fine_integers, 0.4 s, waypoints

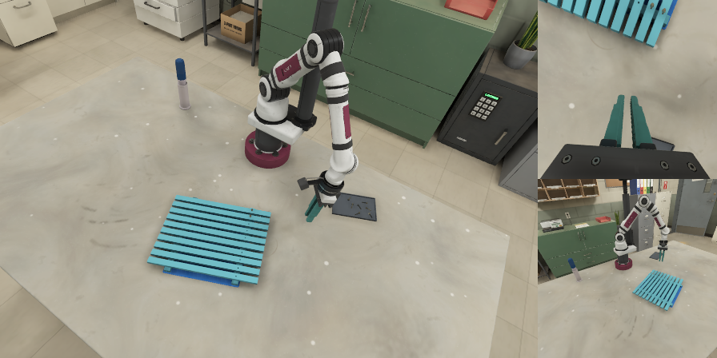R 205 282 60, 12 -15 -98, -77 -63 0, 11. Camera 809 435 902, -59 -30 -75, -54 84 9
20481,28165,6026,27513,-13052,2677,1090

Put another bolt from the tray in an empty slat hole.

11957,36225,5710,26447,-9843,8097,1090
